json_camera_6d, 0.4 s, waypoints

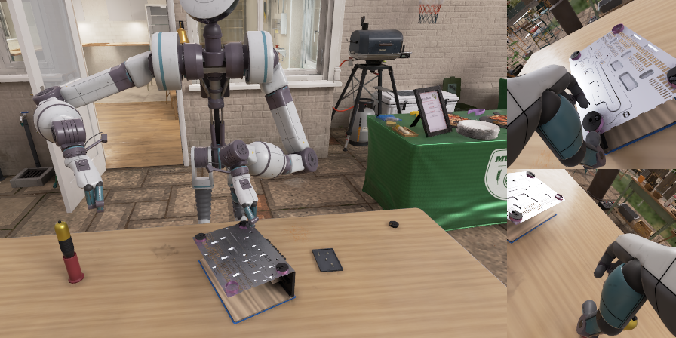R -496 122 1054, 1 91 42, 54 35 -76, 29, tips 24 24 133, 25 92 135, 9 55 92. L -31 191 1176, 0 92 39, -50 -34 80, 30, tips 23 -24 133, 24 -93 135, 9 -55 92. Base. Camera 782, -1 -91 -42
{"right": {"position": [-0.496, 0.122, 1.054], "rotation": [0.840, -0.234, 0.489, 0.542, 0.351, -0.763], "gripper": 0.029, "thumb": [0.024, 0.024, 0.133], "index": [0.025, 0.092, 0.135], "middle": [0.009, 0.055, 0.092]}, "left": {"position": [-0.031, 0.191, 1.176], "rotation": [-0.868, 0.192, -0.458, -0.496, -0.341, 0.798], "gripper": 0.030, "thumb": [0.023, -0.024, 0.133], "index": [0.024, -0.093, 0.135], "middle": [0.009, -0.055, 0.092]}, "base": [0.000, 0.000, 0.000]}

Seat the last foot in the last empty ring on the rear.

{"right": {"position": [-0.496, 0.122, 1.054], "rotation": [0.840, -0.234, 0.489, 0.542, 0.351, -0.763], "gripper": 0.029, "thumb": [0.024, 0.023, 0.133], "index": [0.024, 0.092, 0.135], "middle": [0.009, 0.055, 0.093]}, "left": {"position": [-0.032, 0.189, 1.175], "rotation": [-0.869, 0.187, -0.458, -0.495, -0.340, 0.799], "gripper": 0.029, "thumb": [0.024, -0.024, 0.133], "index": [0.025, -0.092, 0.135], "middle": [0.009, -0.055, 0.092]}, "base": [0.000, 0.000, -0.001]}
